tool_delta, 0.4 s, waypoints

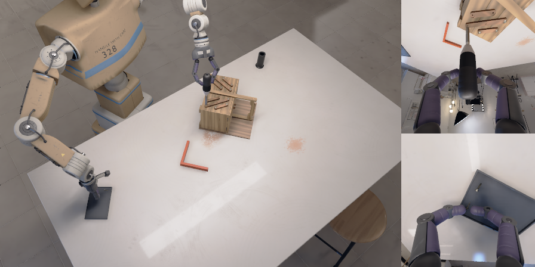R -455 1362 592, -5 99 12, 39 13 -91, 7, tips 0 -12 130, 0 12 130. L 31 1043 945, 14 81 -57, 96 2 27, 28, tips 0 22 145, 0 -23 146. Base. Camera 2135, 0 84 55, 100 0 0

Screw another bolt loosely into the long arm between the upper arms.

R500500499500500500501t500500500i500500500 L502500502500500500485t500473488i500541478 B500499500
